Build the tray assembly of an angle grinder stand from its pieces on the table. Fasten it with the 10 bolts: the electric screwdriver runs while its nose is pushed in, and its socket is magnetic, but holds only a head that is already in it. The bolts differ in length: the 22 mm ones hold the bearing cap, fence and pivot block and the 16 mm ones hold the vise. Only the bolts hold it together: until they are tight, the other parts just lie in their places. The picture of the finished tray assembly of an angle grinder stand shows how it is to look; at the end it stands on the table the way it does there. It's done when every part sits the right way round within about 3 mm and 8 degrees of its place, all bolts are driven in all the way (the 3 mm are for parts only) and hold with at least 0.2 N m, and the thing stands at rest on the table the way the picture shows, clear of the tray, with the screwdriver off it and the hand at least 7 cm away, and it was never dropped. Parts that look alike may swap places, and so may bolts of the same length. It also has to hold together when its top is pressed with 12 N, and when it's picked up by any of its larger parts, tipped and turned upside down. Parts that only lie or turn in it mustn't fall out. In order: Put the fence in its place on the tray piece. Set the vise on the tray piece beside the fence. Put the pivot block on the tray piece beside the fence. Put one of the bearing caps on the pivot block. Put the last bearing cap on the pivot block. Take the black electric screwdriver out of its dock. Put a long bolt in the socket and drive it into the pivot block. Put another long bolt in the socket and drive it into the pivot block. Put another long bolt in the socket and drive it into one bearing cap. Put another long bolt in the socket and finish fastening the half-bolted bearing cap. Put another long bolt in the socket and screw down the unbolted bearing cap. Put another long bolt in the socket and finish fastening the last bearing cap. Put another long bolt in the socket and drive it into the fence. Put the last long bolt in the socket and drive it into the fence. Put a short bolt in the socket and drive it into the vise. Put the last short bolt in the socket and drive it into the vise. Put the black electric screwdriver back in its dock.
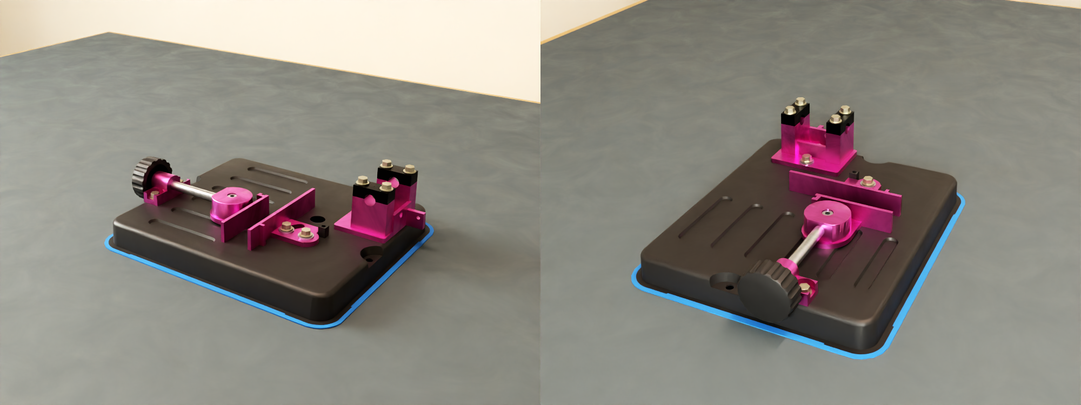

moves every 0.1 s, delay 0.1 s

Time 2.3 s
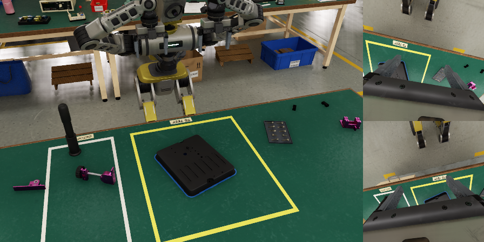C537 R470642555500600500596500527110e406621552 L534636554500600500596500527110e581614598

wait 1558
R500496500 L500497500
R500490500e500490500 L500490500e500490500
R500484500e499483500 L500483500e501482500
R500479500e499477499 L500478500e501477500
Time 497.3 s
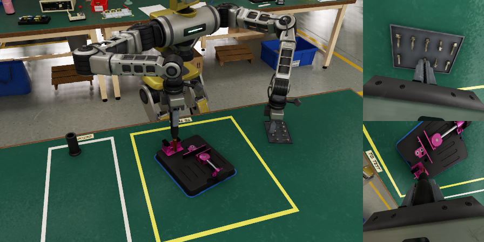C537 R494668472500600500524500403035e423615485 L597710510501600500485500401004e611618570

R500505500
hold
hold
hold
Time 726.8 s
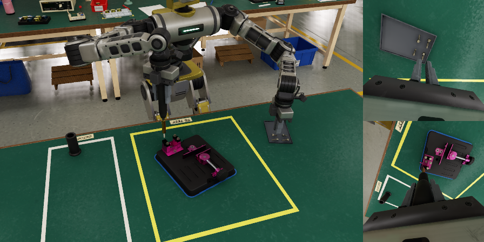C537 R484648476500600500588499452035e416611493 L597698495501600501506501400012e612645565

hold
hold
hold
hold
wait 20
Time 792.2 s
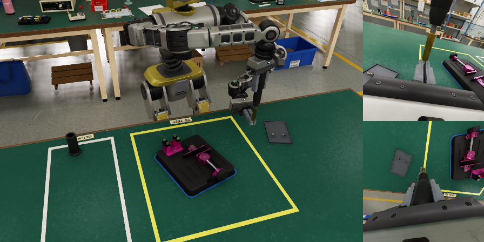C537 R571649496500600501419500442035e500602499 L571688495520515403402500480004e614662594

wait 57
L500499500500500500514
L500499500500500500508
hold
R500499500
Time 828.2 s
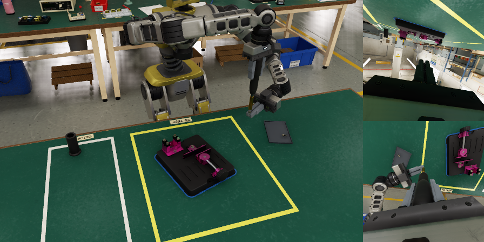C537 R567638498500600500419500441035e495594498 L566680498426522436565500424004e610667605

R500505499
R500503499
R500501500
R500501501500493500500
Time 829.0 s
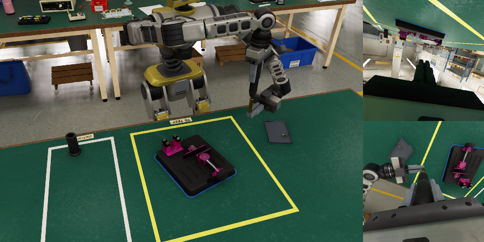C537 R567640498500600500452500412035e496597498 L567680498426523436566500424004e610667605

R500501500500460499500
R500502500500461500500
R500502500500461499500
R500502500500472499500
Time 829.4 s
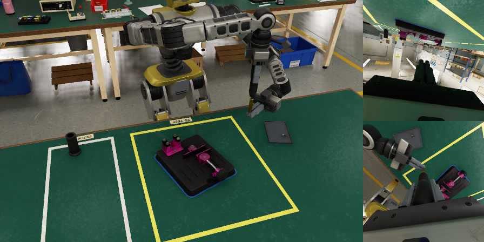C537 R567641498500600499509499400035e496598497 L567679498426522436565500424004e610667605

R500500500501497500500
R501500500500512500500
hold
R500500500500503499500
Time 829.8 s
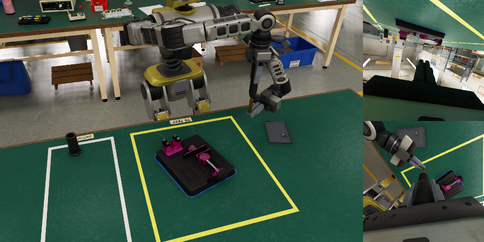C537 R567641498500600500507500400035e496598497 L567680498426522436565500424004e610667605

hold
hold
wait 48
L499500500500500500515
L499500500500500500508
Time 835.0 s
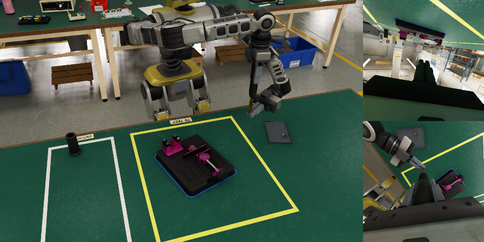C537 R567641498500600500506500400035e496598497 L567680498426522436566500424006e610667605

hold
hold
R500498500 L501500501
R500495500 L504499504
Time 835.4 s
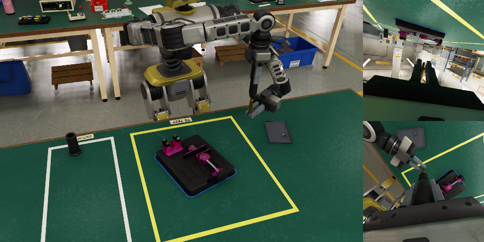C537 R567641498501600500506500400035e495598497 L566680498426522436566500424012e610667605

R499492499 L508499506501499500500e507494507
R497490496 L511500508505498501500
R493492490 L514501508510497502500
R487497481 L515503506516496504500
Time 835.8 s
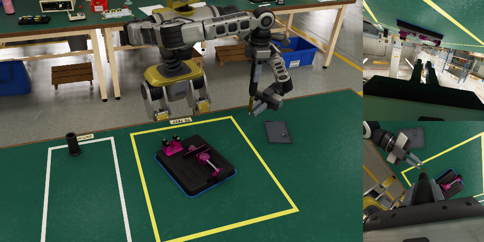C537 R565638496501600500506500400035e494597496 L571679501428526436568506427012e613663608

R481504473 L515505503521494505500
R477510465 L515507501525492505500
R474513460 L514508500527490505500
R472513458 L513509499527489505500
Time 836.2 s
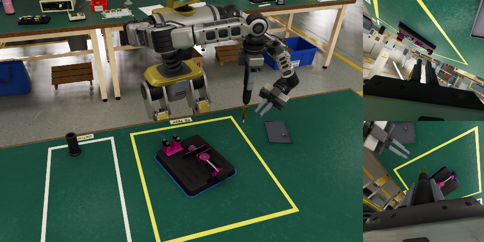C537 R556642482501600500506500400035e485600490 L577682501433543440574535442012e619656606

R472512459500500501500 L514508499526488504500
R473513459 L514508500526486504500
R475513459 L514508500526485504500
R475513459 L514508500525484503500
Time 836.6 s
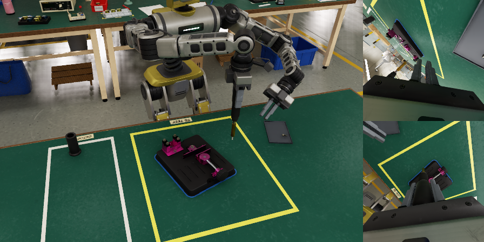C537 R544648464500600500506500400035e476604486 L583686501441562448579556476012e622650602

R475513459 L514507500524482502500
R476514460 L514507501523481502500
R478515463 L514508501523481501500
R481516471 L515508501522480500500
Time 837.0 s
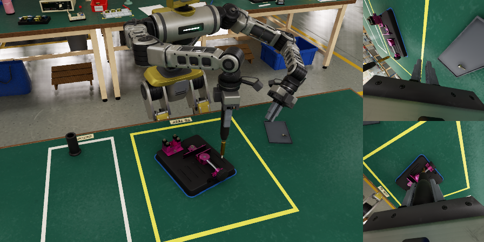C537 R533655447500600500506500400035e472608484 L590689501453577458579559519012e623646596

R487515480 L514507501521479500500e501490485
R493512488 L515507501520478499500
R497508494 L515506500519477498500
R500504499 L515507500518477497500
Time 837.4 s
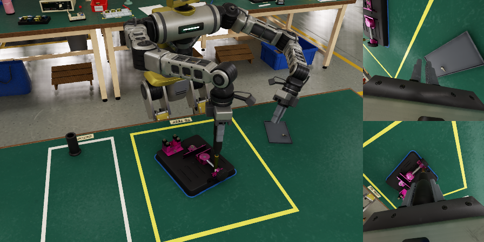C537 R529661441500600500506500400035e471611484 L596692501466589470567545559012e623643590

R500500500 L515506501517476496500
L515506501516475495500
L515506501515475495500
L515506501514475494500
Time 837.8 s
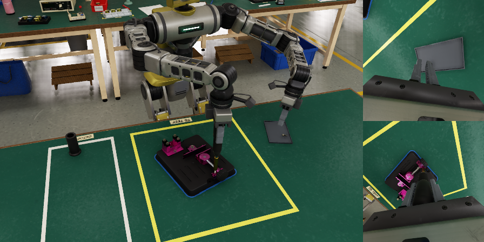C537 R529661441500600500506500400035e471611484 L603695501481597483541524588012e621642583

L515505501513475493500
L513504501511477492500
L512504501510479492500
L510503501508483494500
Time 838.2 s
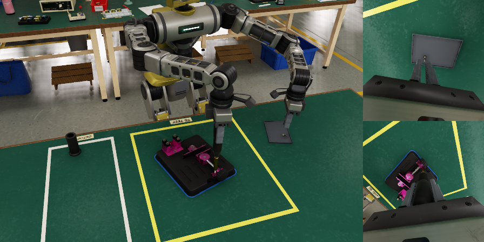C537 R529661441500600500506500400035e471611484 L609697502496600496510504599012e619641576

L506502500505488496500
L503501500
L501500500500499499500
hold
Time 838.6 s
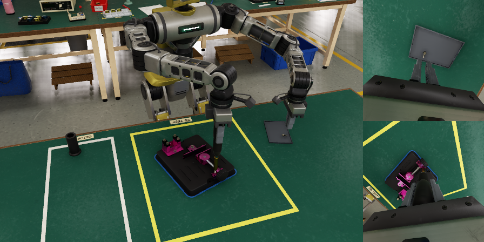C537 R529661441500600500506500400035e471611484 L611698502500600501499499600012e618641573

hold
L500500501500500500500
hold
hold
hold
hold
hold
hold
hold
hold
hold
hold
hold
hold
hold
hold
hold
hold
hold
hold
hold
hold
hold
hold
hold
hold
L500500500
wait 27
R500500500
R500502500
R500504500
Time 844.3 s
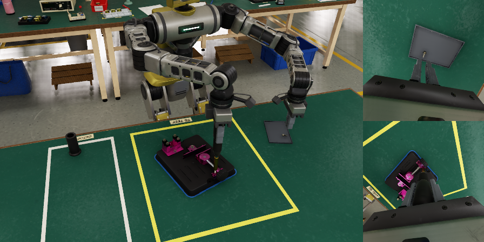C537 R529661441500600500506500400035e472611484 L611698502500600500499500600012e618641574

R500504500
R500504500
R500504500
R499503500
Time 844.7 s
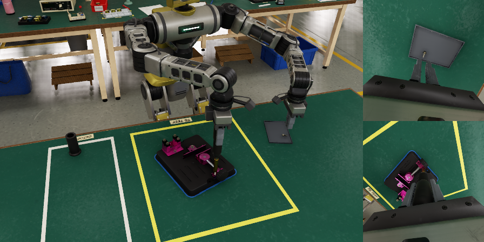C537 R529664441500600500506500400035e471612484 L611698502500600500499500600012e618641574

R499502500
R500502500
R500503500
hold
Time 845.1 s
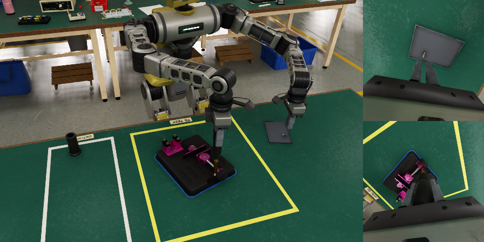C537 R529664441500600500506500400035e471612484 L611698502500600500499500600012e618641574

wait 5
R500501500
R500500500
R500499500
R500498500
hold
